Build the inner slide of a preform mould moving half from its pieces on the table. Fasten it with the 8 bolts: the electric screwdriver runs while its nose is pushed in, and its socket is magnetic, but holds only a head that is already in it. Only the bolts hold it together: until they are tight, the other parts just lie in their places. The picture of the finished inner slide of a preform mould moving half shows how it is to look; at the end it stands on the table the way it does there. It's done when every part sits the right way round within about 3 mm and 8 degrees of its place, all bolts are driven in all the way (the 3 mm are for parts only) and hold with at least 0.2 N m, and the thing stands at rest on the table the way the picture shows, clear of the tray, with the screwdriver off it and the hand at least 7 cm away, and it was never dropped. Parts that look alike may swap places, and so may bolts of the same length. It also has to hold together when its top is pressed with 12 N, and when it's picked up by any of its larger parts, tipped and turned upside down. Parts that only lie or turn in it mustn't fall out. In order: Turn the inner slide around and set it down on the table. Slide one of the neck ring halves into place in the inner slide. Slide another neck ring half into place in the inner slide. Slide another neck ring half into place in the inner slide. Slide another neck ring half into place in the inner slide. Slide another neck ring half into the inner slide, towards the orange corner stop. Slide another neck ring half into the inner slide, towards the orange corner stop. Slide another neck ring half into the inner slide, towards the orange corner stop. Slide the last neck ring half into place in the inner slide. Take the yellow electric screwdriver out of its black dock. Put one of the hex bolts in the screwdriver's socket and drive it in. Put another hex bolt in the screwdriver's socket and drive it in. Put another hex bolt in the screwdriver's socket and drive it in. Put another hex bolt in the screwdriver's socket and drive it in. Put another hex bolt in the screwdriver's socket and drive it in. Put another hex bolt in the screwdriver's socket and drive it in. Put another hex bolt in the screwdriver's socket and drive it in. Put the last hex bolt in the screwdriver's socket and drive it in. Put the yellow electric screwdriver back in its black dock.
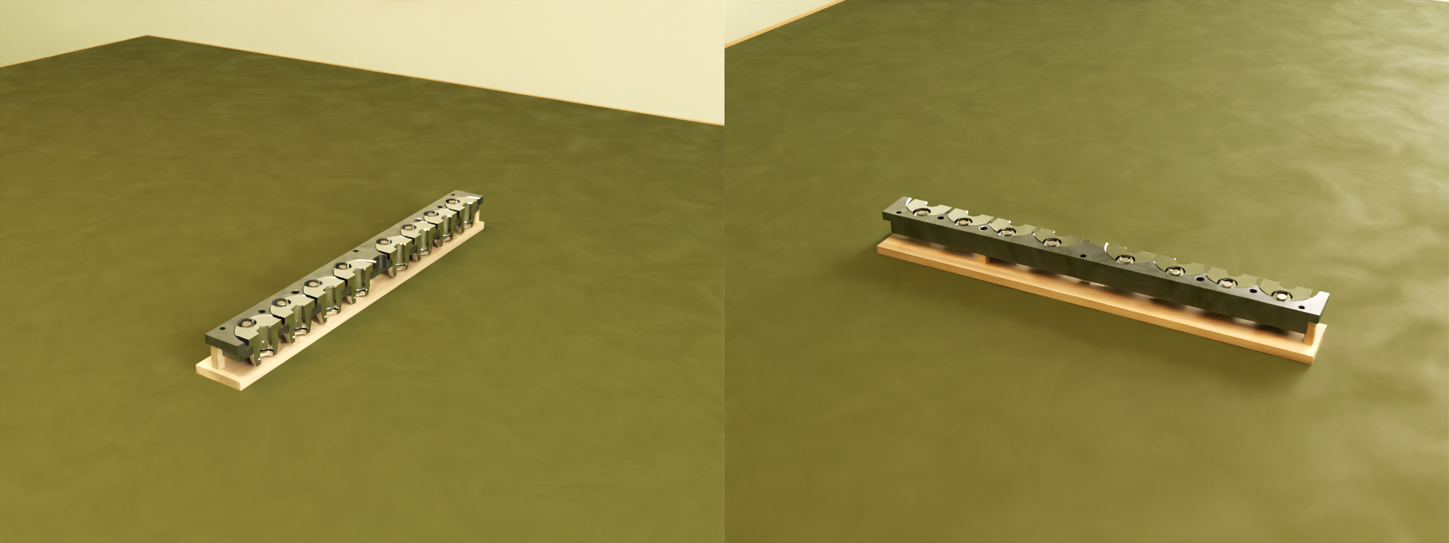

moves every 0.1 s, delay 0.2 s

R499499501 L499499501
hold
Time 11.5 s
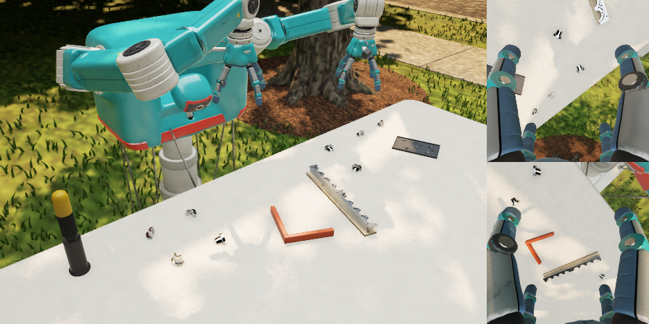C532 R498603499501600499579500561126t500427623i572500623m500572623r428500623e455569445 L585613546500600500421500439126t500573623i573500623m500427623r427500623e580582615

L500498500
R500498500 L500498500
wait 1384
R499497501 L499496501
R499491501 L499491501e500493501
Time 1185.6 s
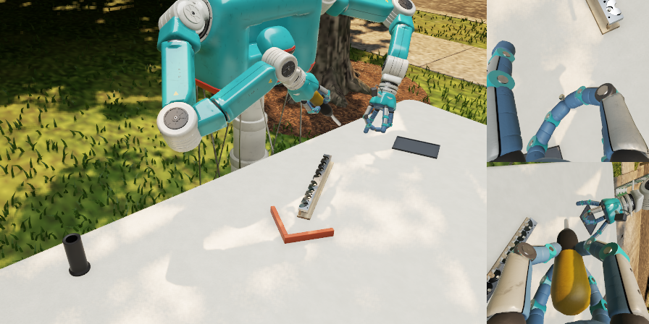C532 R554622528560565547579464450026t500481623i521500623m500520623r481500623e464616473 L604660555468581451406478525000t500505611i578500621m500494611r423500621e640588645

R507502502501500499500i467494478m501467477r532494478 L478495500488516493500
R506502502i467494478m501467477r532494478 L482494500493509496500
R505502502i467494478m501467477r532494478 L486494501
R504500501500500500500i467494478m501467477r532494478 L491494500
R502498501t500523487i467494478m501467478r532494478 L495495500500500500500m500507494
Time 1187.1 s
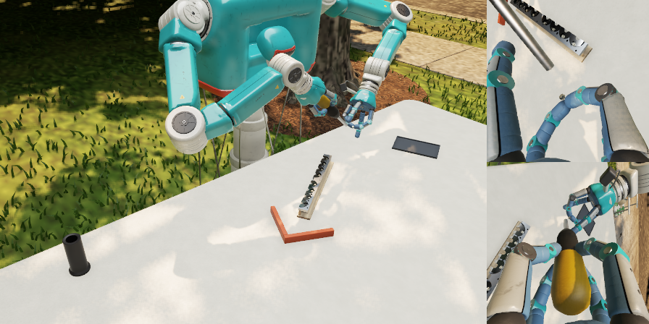C532 R559624530560564547578465448026t500481623i521500623m500520623r481500623e467617475 L590657555463574444417500556000t500505612i578500621m500494611r423500621e639591645

Ri467494478m501467478r532494478
Ri467494478m501467478r532494479
Ri467494478m501467478r532494479
Ri467494478m501467478r532494478
Ri467494478m501467478r532494478
Ri467494478m501467478r532494479
Rt500523487i467494478m501467478r532494479
Ri467494478m501467478r532494479
Ri467494478m501467478r532494479
Rt500524486i467494478m501467478r532494478
Ri467494478m501467478r532494478
Ri467494478m501467478r532494479
Ri467494478m501467478r532494479
Ri467494478m501467478r532494479
R500498501i467494478m501467478r532494479
R502498504i467494478m501467478r532494479 L499498500
R505498507500501499500i467494478m501467478r532494479
R506498508i467494478m501467478r532494479 L499498500
R506499507i467494478m501467478r532494479
R504499504i467494478m501467478r532494479 L498497500
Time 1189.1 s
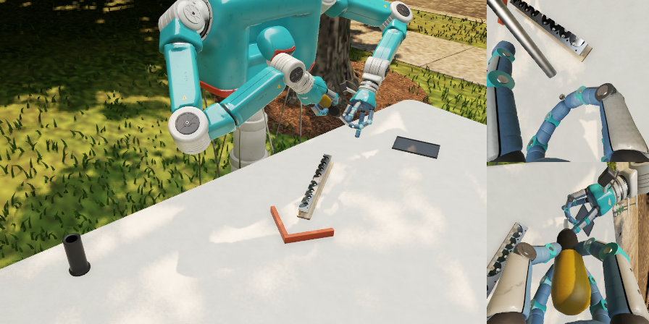C532 R561625532561564547577465448026t500481623i521500623m500521623r481500623e470618476 L590657555463574444417500556000t500505612i578500621m500494611r423500621e639591645

R502499502i467494478m501467478r532494479
R501498502i467494478m501467478r532494479
R502498502i467494478m501467478r532494479 L499497500
R502499501i467494478m501467478r532494479
R501500501i467494478m501467478r532494479 L499498500
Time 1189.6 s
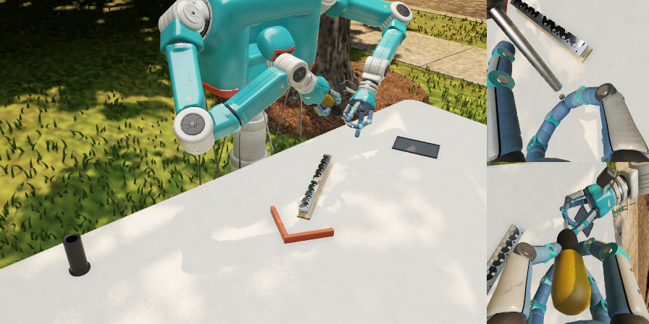C532 R563625533561564547577465448026t500481623i521500623m500521623r481500623e472619477 L590657555463574445417500556000t500505612i578500621m500494611r423500621e639592645

Ri467494478m501467478r532494479 Le501497497
Ri467494478m501467478r532494479
Ri467494478m501467478r532494479
Ri467494478m501467478r532494479
Ri467494478m501467478r532494479
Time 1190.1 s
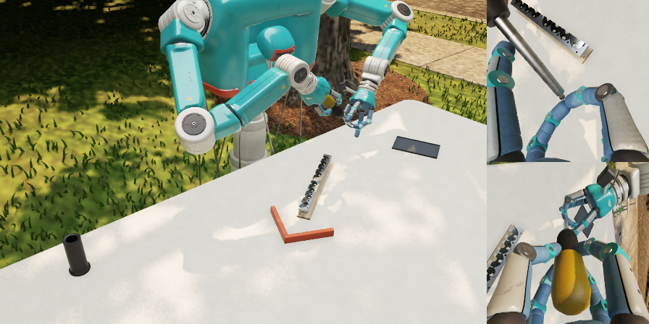C532 R563626533561564547577464448026t500481623i521500623m500521623r481500623e472619477 L590657554463574445417500556000t500505612i578500621m500494611r423500621e640591644

Ri467494478m501467478r532494479
Ri467494478m501467478r532494479
Ri467494478m501467478r532494479
Ri467494478m501467478r532494479 Lm500506496
Ri467494478m501467478r532494479
Ri467494478m501467478r532494479
Ri467494478m501467478r532494479
Ri467494478m501467478r532494479
Ri467494478m501467478r532493479
Ri467494478m501467478r532493479
Ri467494478m501467478r532493479 L499498500t500495496m500507495r499500500
Ri467494478m501467478r532493479 L499497501t500491492i502500499m500513489r497500499
Ri467494478m501467478r532493479 L498496501t500486487m500519481r498500499
Ri467494478m501467478r532493479 L498496501t500485486i500500499m500521480r501500500
Rt500523487i467494478m501467478r532493479 L499496501i498500501r502500501
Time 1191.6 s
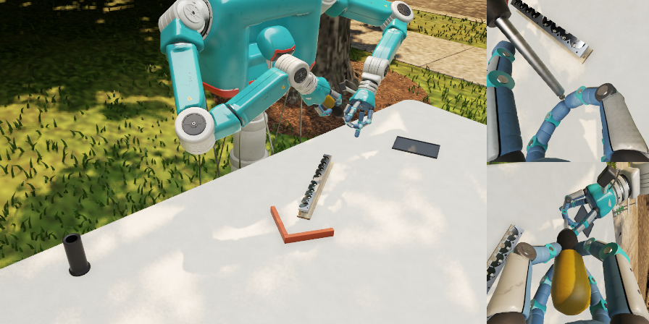C532 R563626533561564547577464448026t500481623i521500623m500521623r481500623e472619477 L589656554463574444417500556000t500505611i579500621m500494611r421500620e640591644

Ri467494478m501467478r532493479 L499496500i497500501r503500501
Ri467494478m501468478r532493479 L498496500r502500501
Rt500524486i467494478m501468478r532493479 Li498500501
Ri467494478m501468478r532493479 L497497501
Ri467494477m501468478r532493478 L497498501
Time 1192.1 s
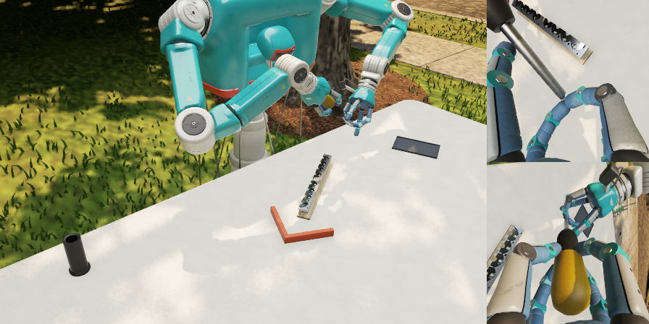C532 R563626533561564547577464448026t500481623i521500623m500520623r481500623e472619477 L589655554463574445417500556000t500505612i576500621m500494611r424500621e640590644

Rt500523487i467494478m501468478r532493479 L497499501
R500498500498499499500i467494478m501468478r532493479 L498498501m500521479r501500500
R500498500497497497500i467494478m501468478r532493479
R500498500496496496500i467494478m501468478r532493479
R499498500496495496500i467494478m501468478r532493479
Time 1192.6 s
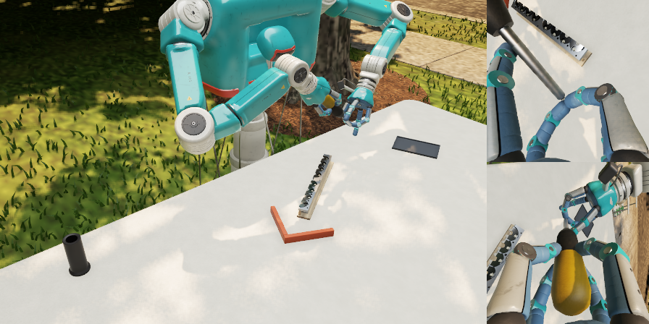C532 R563626533561564547578462450026t500481623i521500623m500521623r481500623e472619476 L588655555463574444417501556000t500505612i576500622m500494611r425500622e639591645

R500497501496495497500i467494478m501468478r532493479
R500498501496496497500i467494478m501468478r532493479
R500498501496496496500i467494478m501468478r532493479
R499498501496495496500i467494478m501468478r532493479
R499498501496495496500i467494478m501468478r532493479
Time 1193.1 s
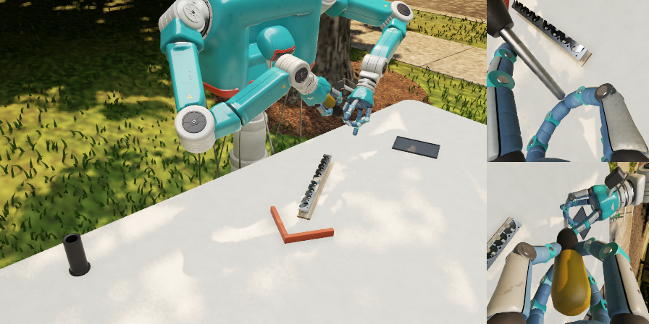C532 R564626533561564547579454460026t500481623i521500623m500521623r481500623e472617475 L588655555463574444417501556000t500505612i576500622m500494611r425500622e639591645

R500498500496496497500i467494478m501468479r532493479 Lt500485485
R500498500497497498500i467494478m501468479r532493479
R499498501499499499500i467494478m501468479r532493479 Lm500521480
R499498501i467494478m501468478r532493479
Ri467494477m501468478r532493478
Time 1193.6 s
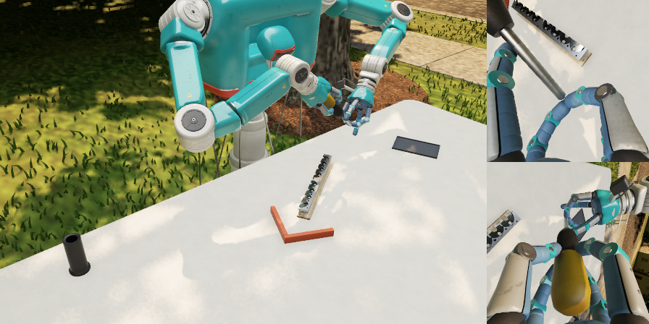C532 R563626533560564548580448468026t500481623i521500623m500520623r481500623e472616474 L588655555463574444417501556000t500505612i576500622m500494611r425500622e639591645

Ri467494477m501468478r532493478
Ri467493478m501468479r532493479
Ri467493478m501468479r532493479
Ri467493478m501468479r532493479
Ri467493478m501468479r532493479
Ri467493478m501468479r532493479
Ri467493478m501468479r532493479
Ri467493478m501468479r532493479
Ri467493478r532493479
Ri467493478r532493479
Ri467493478r532493479 Lt500492493m500512491
Ri467493478r532493479 Lt500501500m500501500
Ri467493478r532493479 Lt500502500m500499500
Ri467493478r532493479 Lt500503500m500497500
Ri467493478r532493479 Lt500504500m500495500
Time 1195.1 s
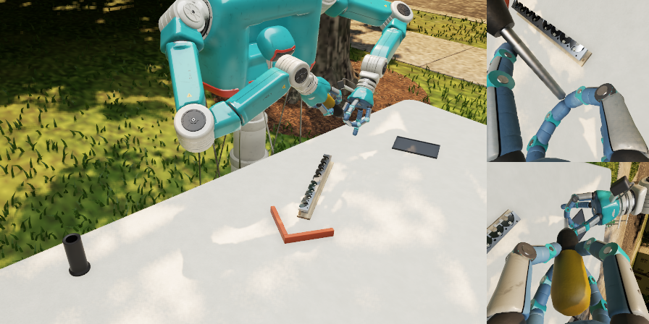C532 R563626533561564547579448468026t500481623i521500622m500521623r481500623e472616474 L588655555463574444417501556000t500505612i576500622m500495611r425500622e639591645

Ri467493478r532493479 Lt500507500i506500497m500492500r494500497
Ri467493478m501468479r532493479 Lt500506499i512500494m500494500r489500495
Rt500524486i467493477m501468478r532493478 Li512500493r485500492
Ri467493477m501468478r532493478 Lt500501499i511500493
Ri467493478m501468479r532493479 Li509500494r489500492
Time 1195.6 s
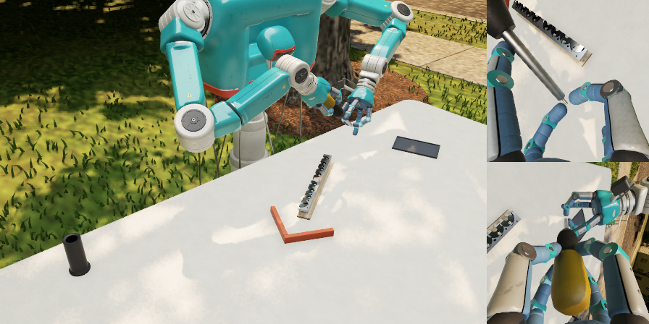C532 R563626533561564547579448468026t500481623i521500622m500520623r481500623e472616474 L588655555463574444417500556012t500513612i583500619m500487611r418500619e639591645

Ri467493478m501468479r532493479 Li509500493
Ri467493478m501468479r532493479 Li510500492r494500495
Ri467493478m501468479r532493479
Ri467493478m501468479r532493479 Li505500495
Ri467493478m501468479r532493479 Li505500495
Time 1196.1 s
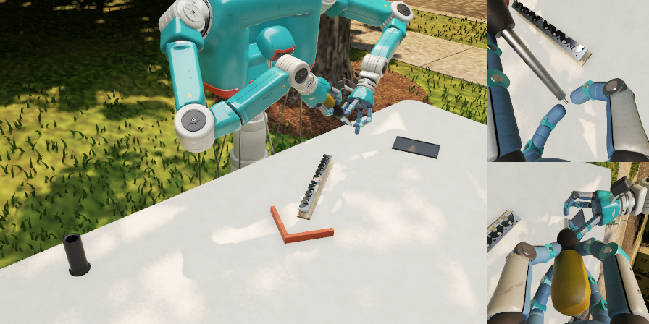C532 R563626533561564547579448468026t500481623i521500622m500521623r481500623e472616474 L588655555463574445417500556013t500513611i594500611m500487611r405500610e639591645

Ri467493478m501468479r532493479 Li502500498
Ri467493478m501468479r532493479 Li501500499
Ri467493478m501468479r532493479 Li501500499
Ri467493478m501468479r532493479
Ri467493478m501468479r532493479
Ri467493478m501468479r532493479
Ri467493478m501468479r532493479
Ri467493478m501468479r532493479
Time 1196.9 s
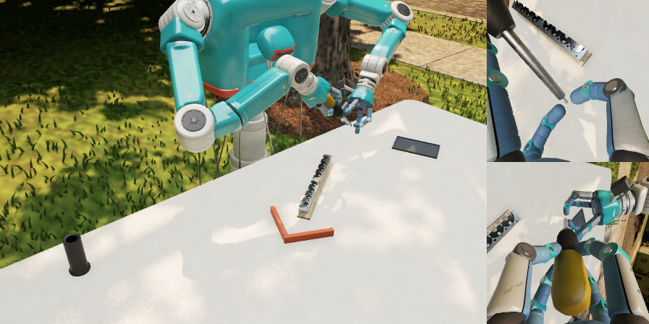C532 R563626533561564547579448468026t500481623i521500622m500521623r481500623e472616474 L588655555463574444417500556013t500513611i596500609m500487611r404500609e639591645

Ri467493478m501468479r532493479
Ri467493478m501468479r532493479
Ri467493478m501468479r532493479
Ri467493478m501468479r532493479
Ri467493478m501468479r532493479
Ri467493478m501468479r532493479
Ri467493478m501468479r532493479
Ri467493478m501468479r532493479
Ri467493478m501468479r532493479
Ri467493478m501468479r532493479
Ri467493478m501468479r532493479
Ri467493478m501468479r532493479
Ri467493478m501468479r532493479
Ri467493478m501468479r532493479
Ri467493478m501468479r532493479
Ri467493478m501468479r532493479
Ri467493478m501468479r532493479
Ri467493478m501468479r532493479
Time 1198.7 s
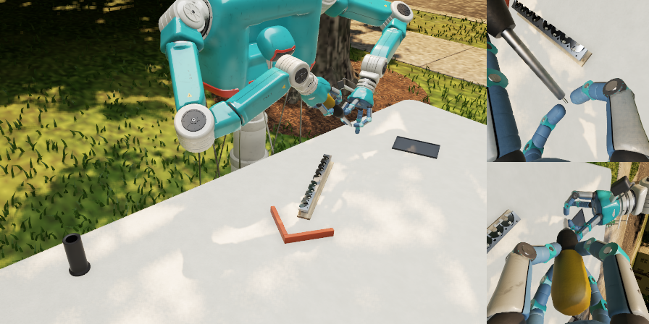C532 R563626533561564547579448468026t500481623i521500622m500521623r481500623e472616474 L588655555463574444417500556013t500513611i596500609m500487611r404500609e639591645

Ri467493478m501468479r532493479
R495495500i467493478m501468479r532493479 L503497502
R489491499i467493478m501468479r532493479 L508496503
R485489494498499500500i467493478m501468479r532493479 L511494505
R484489488495497502500i467493478m501468479r532493479 L512493506
R488491479491494505500i467493478m501468479r532493479 L513493506
R493494469486490507500i467493478m501468479r532493479 L514494505
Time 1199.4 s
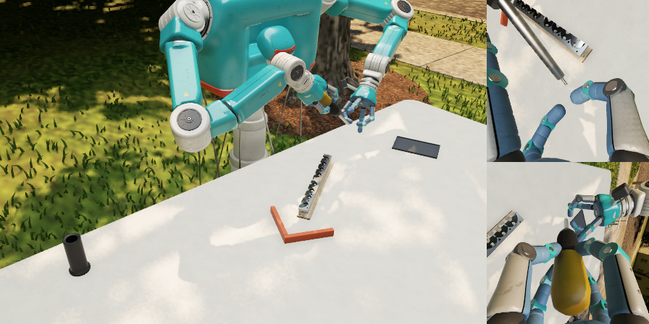C532 R558623530559566546581448471026t500481623i521500622m500521623r481500623e468613471 L592653557463574444417500556013t500513611i596500609m500487611r404500609e640586647

R496496460483486509500i467493478m501468479r532493479 L513494505
R495497454481483512500i467493478m501468479r532493479 L511494505
R494497451480481514500i467493478m501468479r532493479 L512494507503500498500
R494496451482480514500i467493478m501468479r532493479 L515495510506500496500
R494496454484480514500i467493478m501468479r532493479 L515495511507500495500
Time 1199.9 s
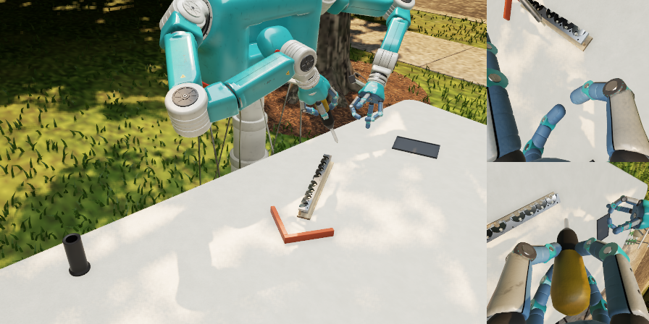C532 R555623511536586536591459505026t500481623i521500622m500520623r481500623e473593462 L599651559463575445417500556013t500513611i596500609m500487611r404500609e641579650

R494497458487482513500i467493478m501468479r532493479 L514496510508500495500
R496498465490485512500i467493478m501468479r532493479 L513497510509500494500
R497498471492487510500i467493478m501468479r532493479 L512498511510500493500
R498498476493489508500i467493478m501468479r532493479 L511498512512500492500
R497498481495491507500i467493478m501468479r532493479 L512499513513500491500
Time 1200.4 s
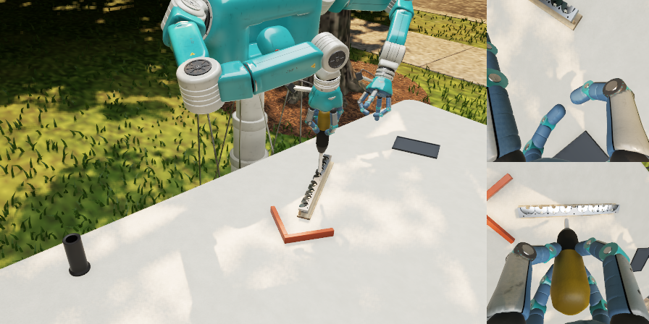C532 R552623488504598520590488542026t500481623i521500622m500521623r481500623e481581461 L607650565471585457417500556013t500513611i596500609m500487611r404500609e641573650

R497500483496492506500i467493478m501468479r532493479 L513499514514500491500
R497504483496493506500i467493478m501468479r532493479 L515499515515500490500
R498506487497495505500i467493478m501468479r532493479 L515498514515500490500
R499508493498497503500i467493478m501468479r532493479 L513499513513500491500
R500510498i467493478m501468479r532493479 L511499512511500492500
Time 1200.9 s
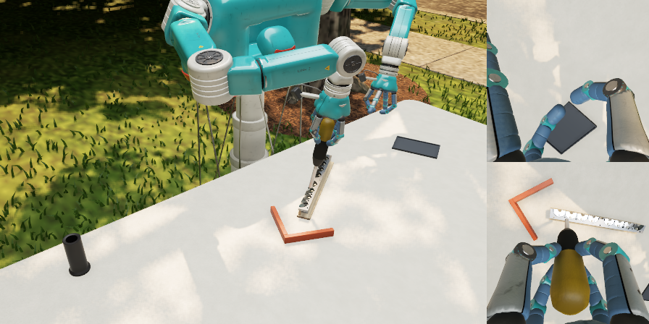C532 R550625477489599511582503557026t500481623i521500622m500521623r481500623e485579462 L615651572487597481417500556013t500513611i596500609m500487611r404500609e642571646

R499511500i467493478m501468479r532493479 L509499510509500493500e502496490
R499509501500500500500i467493478m501468479r532493479 L506498507507500495500
R499505501i467493478m501468479r532493479 L504499505505500497500
Ri467493478m501468479r532493479 L502499504503500498500
Ri467493478m501468479r532493479
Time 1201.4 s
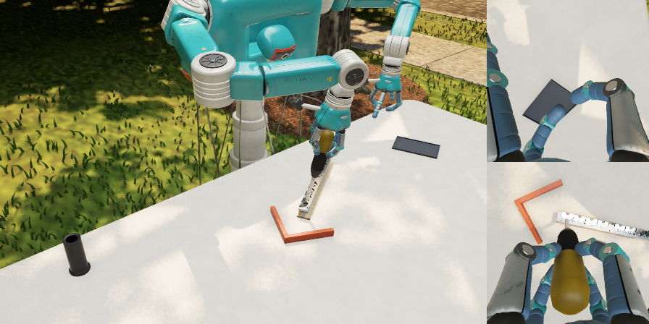C532 R550631475487599509581505558026t500481623i521500622m500521623r481500623e485581463 L620651578499600498417500556013t500513611i596500609m500487611r404500609e643570641

Ri467493478m501468479r532493479 L499498501
Ri467493478m501468479r532493479
R500497501i467493478m501468479r532493479
Ri467493478m501468479r532493479
Ri467493478m501468479r532493479
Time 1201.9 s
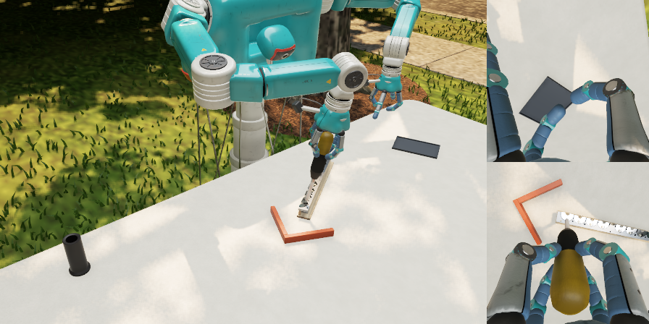C532 R550632476487599509581505558026t500481623i521500622m500521623r481500623e485581462 L621651578500600500417500556013t500513611i596500609m500487611r404500609e643570641

Ri467493478m501468479r532493479
Ri467493478m501468479r532493479
Ri467493478m501468479r532493479
Ri467493478m501468479r532493479
Ri467493478m501468479r532493479
Ri467493478m501468479r532493479
Ri467493478m501468479r532493479
Ri467493478m501468479r532493479
Ri467493478m501468479r532493479
Ri467493478m501468479r532493479
Ri467493478m501468479r532493479
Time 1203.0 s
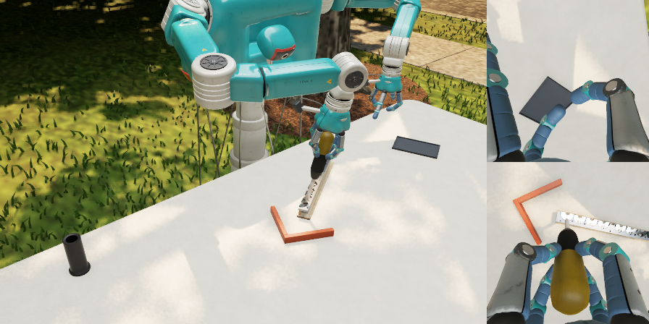C532 R550632476487599509581505558026t500481623i521500622m500521623r481500623e485582463 L621651578500600500417500556013t500513611i596500609m500487611r404500609e643570641

Ri467493478m501468479r532493479
R499499501i467493478m501468479r532493479
R499501501i467493478m501468479r532493479
R498502501i467493478m501468479r532493479
R499501500i467493478m501468479r532493479
R499500500i467493478m501468479r532493479
R500499501i467493478m501468479r532493479
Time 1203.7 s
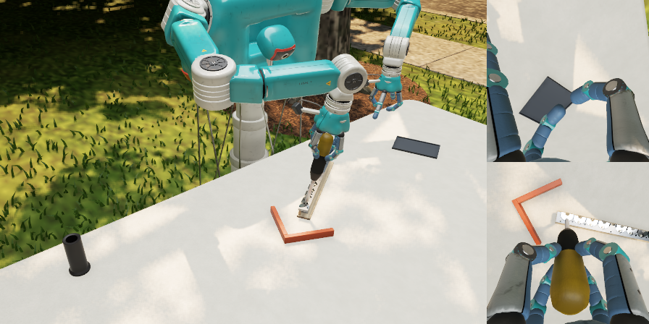C532 R550633476487599510581505558026t500481623i521500622m500521623r481500623e485582463 L621651578500600500417500556013t500513611i596500609m500487611r404500609e643570641

R500499501i467493478m501468479r532493479
R500500501i467493478m501468479r532493479
R499498501i467493478m501468479r532493479
Ri467493478m501468479r532493479
Ri467493478m501468479r532493479
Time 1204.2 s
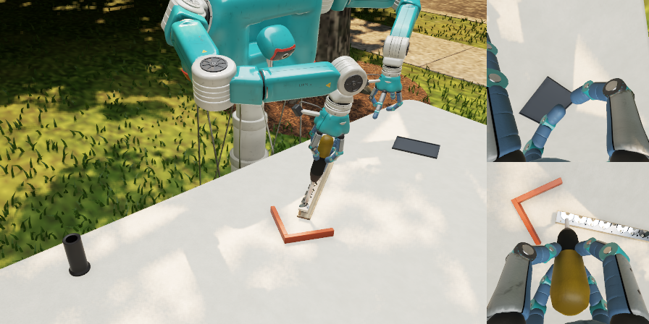C532 R550634476487599509581505558026t500481623i521500622m500521623r481500623e485583463 L621651578500600500417500556013t500513611i596500609m500487611r404500609e643570641

Ri467493478m501468479r532493479
Ri467493478m501468479r532493479
Ri467493478m501468479r532493479
Ri467493478m501468479r532493479
R499498501i467493478m501468479r532493479
Ri467493478m501468479r532493479
Ri467493478m501468479r532493479
R500498500i467493477m501468479r532493478
R501498500i467493477m501468479r532493478
R501497500i467493478m501468479r532493479
R501497500i467493478m501468479r532493479
R501497500i467493478m501468479r532493478
R501497500i467493478m501468479r532493479
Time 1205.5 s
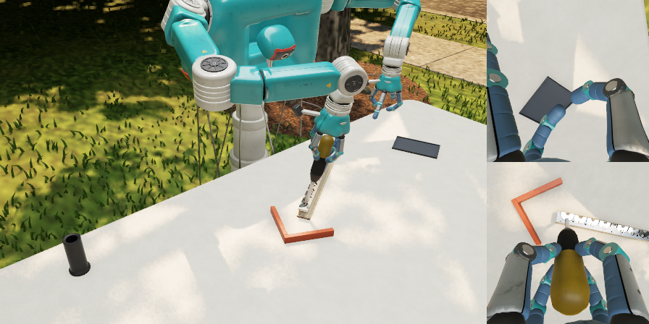C532 R550634475487599509581505558026t500481623i520500622m500521623r481500623e485583463 L621651578500600500417500556013t500513611i596500609m500487611r404500609e643570641

R500498501i467493478m501468479r532493479
Ri467493478m501468479r532493478
R497497502499500498500i467493478m501468479r532493478
R495497503498500496500i467493478m501468479r532493478
R492497504497500495500i467493478m501468479r532493478
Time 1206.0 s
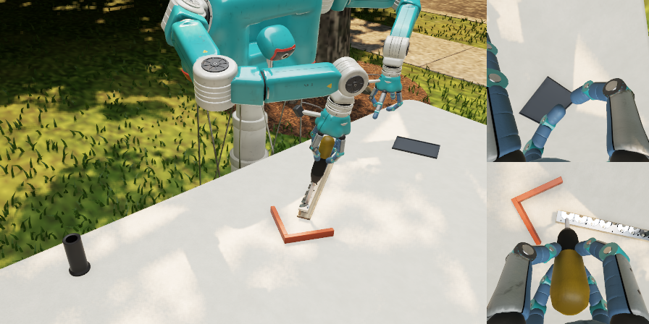C532 R550634475487599509581505558026t500481623i520500622m500521623r481500623e485583463 L621651578500600500417500556013t500513611i596500609m500487611r404500609e643570641

R490497506496500494500i467493478m501468479r532493478
R490497506496500493500i467493478m501468479r532493478
R491497506497500494500i467493478m501468479r532493478
R492497505498500496500i467493478m501468479r532493478
R495498503498500497500i467493478m501468479r532493478
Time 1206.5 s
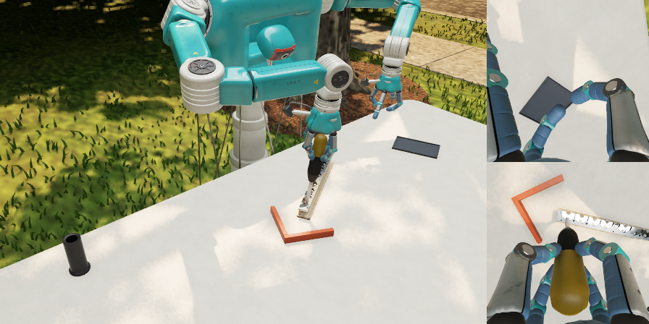C532 R546634477498600503581500558026t500481623i520500622m500521623r481500623e476584461 L621651578500600500417500556013t500513611i596500609m500487611r404500609e643570641

Ri467493478m501468479r532493478
R499498501i467493478m501468479r532493478
R500498501i467493478m501468479r532493478
R500499501i467493478m501468479r532493478
Ri467493478m501468479r532493478
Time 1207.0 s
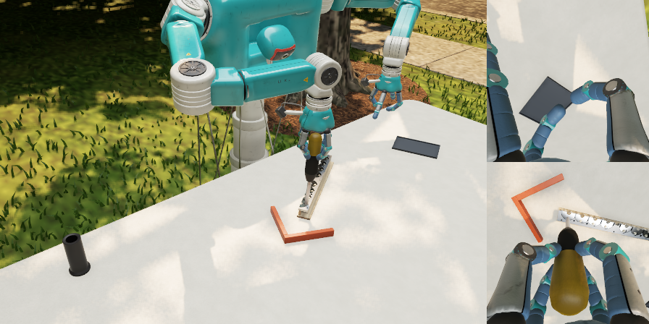C532 R545635478501600501581498558026t500481623i520500622m500521623r481500623e474584460 L621651578500600500417500556013t500513611i596500609m500487611r404500609e643570641

R499498501i467493478m501468479r532493478
Ri467493478m501468479r532493478
Ri467493478m501468479r532493478
Ri467493478m501468479r532493478
Ri467493478m501468479r532493478
Ri467493478m501468479r532493478e499522506
Ri467493478m501468479r532493478
Ri467493478m501468479r532493478
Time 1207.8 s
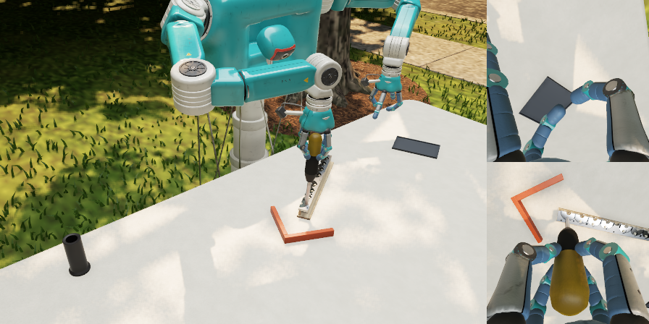C532 R545635478501600501581499558026t500481623i520500622m500521623r481500623e474588461 L621651578500600500417500556013t500513611i596500609m500487611r404500609e643570641

Ri467493478m501468479r532493478
Ri467493478m501468479r532493478
Ri467493478m501468479r532493478
Ri467493478m501468479r532493478
Ri467493478m501468479r532493478
Ri467493478m501468479r532493478
Ri467493478m501468479r532493478
Ri467493478m501468479r532493478
Ri467493478m501468479r532493478
R500499501i467493478m501468479r532493478
R500501501i467493478m501468479r532493478
R499502501i467493478m501468479r532493478
Ri467493478m501468479r532493478
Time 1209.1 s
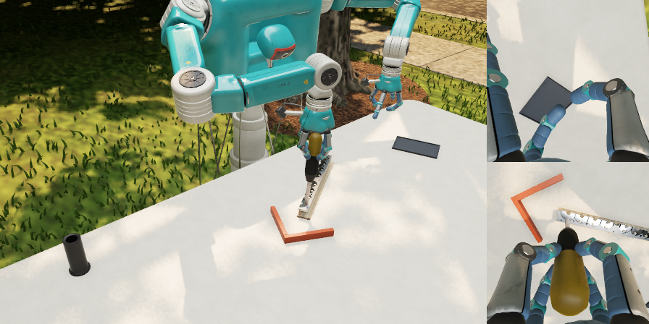C532 R545635479501600501581498558026t500481623i520500622m500521623r481500623e474590462 L621651578500600500417500556013t500513611i596500609m500487611r404500609e643570641

R499502500i467493478m501468479r532493478
Ri467493478m501468479r532493478
R499502501i468493479m501468479r532493478
R499502501i468493479m501468479r532493478
R499503501i468493479m501468479r532493478
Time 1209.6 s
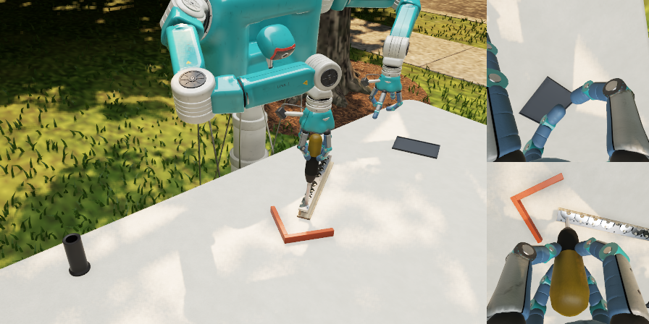C532 R545636479501600501581498558026t500481623i520500622m500521623r481500623e474590462 L621651578500600500417500556013t500513611i596500609m500487611r404500609e643570641

Ri467493478m501468479r532493478
R498502501i468493478m501468479r532493478
R498502501i468493479m501468479r532493478
R498503501i468493479m501468479r532493478
Ri468493479m501468479r532493478
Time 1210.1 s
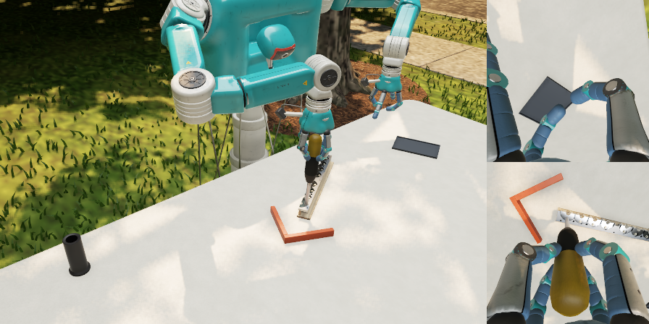C532 R545636479501600501581498558026t500481623i520500622m500521623r481500623e474590462 L621651578500600500417500556013t500513611i596500609m500487611r404500609e643570641

Ri468493479m501468479r532493478
Ri468493479m501468479r532493478
R499503501i468493479m501468479r532493478
Ri468493479m501468479r532493478
Ri468493479m501468479r532493478
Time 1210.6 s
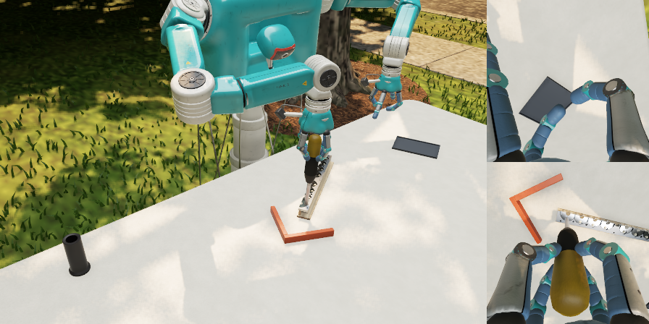C532 R545636479502600501581498558026t500481623i520500622m500521623r481500623e474590462 L621651578500600500417500556013t500513611i596500609m500487611r404500609e643570641

Ri468493479m501468479r532493478
R498503500i468493479m501468479r532493478
Ri468493479m501468479r532493478
Ri468493479m501468479r532493478
R499503501i468493479m501468479r532493478
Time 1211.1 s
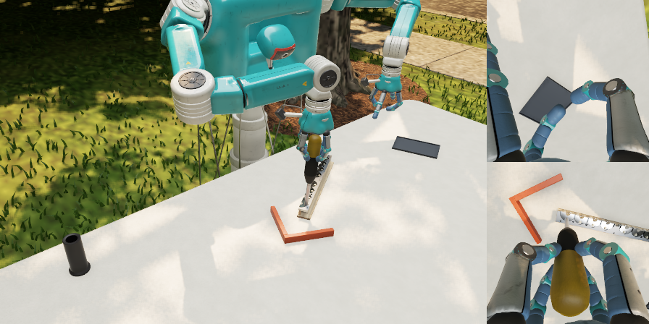C532 R545636479502600501581498558026t500481623i520500622m500521623r481500623e474590462 L621651578500600500417500556013t500513611i596500609m500487611r404500609e643570641

Ri468493479m501468479r532493478
Ri468493479m501468479r532493478
R499503500i468493479m501468479r532493478
Ri468493479m501468479r532493478
Ri468493479m501468479r532493478
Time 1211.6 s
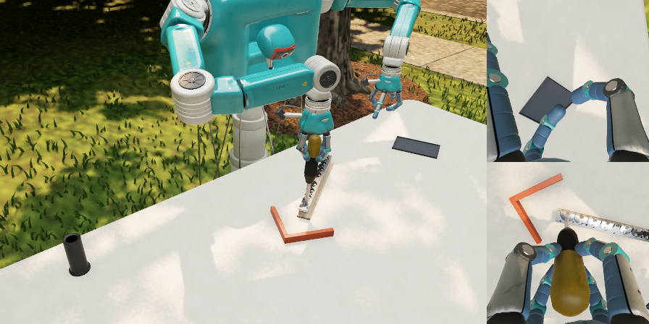C532 R545637479502600501581498558026t500481623i520500622m500521623r481500623e474590462 L621651578500600500417500556013t500513611i596500609m500487611r404500609e643570641

R499503501i468493479m501468479r532493478
Ri468493479m501468479r532493478
Ri468493479m501468479r532493478
R498503500i468493479m501468479r532493478
Ri468493479m501468479r532493478
